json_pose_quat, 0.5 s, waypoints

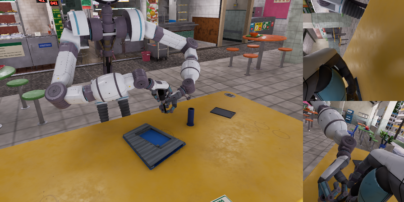R 479 194 934, -25 26 -93, 12 96 24, 21, tips 21 32 152, 34 69 154, 8 78 154. L 458 230 809, 59 -59 -55, 71 71 0, 0, tips 25 -51 133, 28 -66 136, 9 -55 81. Base. Camera 1529 -368 1458, -83 38 -42, 43 90 -3
{"right": {"position": [0.479, 0.194, 0.934], "rotation": [0.136, -0.045, -0.982, -0.127], "gripper": 0.021, "thumb": [0.021, 0.032, 0.152], "index": [0.034, 0.069, 0.154], "middle": [0.008, 0.078, 0.154]}, "left": {"position": [0.458, 0.230, 0.809], "rotation": [0.440, 0.336, 0.813, -0.182], "gripper": 0.000, "thumb": [0.025, -0.051, 0.133], "index": [0.028, -0.066, 0.136], "middle": [0.009, -0.055, 0.081]}, "base": [0.000, 0.000, 0.000]}

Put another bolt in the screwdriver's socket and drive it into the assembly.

{"right": {"position": [0.481, 0.196, 0.934], "rotation": [0.163, -0.220, -0.956, -0.105], "gripper": 0.006, "thumb": [0.022, 0.061, 0.143], "index": [0.033, 0.066, 0.152], "middle": [0.007, 0.056, 0.143]}, "left": {"position": [0.458, 0.229, 0.809], "rotation": [0.436, 0.334, 0.815, -0.183], "thumb": [0.024, -0.054, 0.132], "index": [0.029, -0.064, 0.133]}, "base": [-0.001, 0.001, 0.000]}
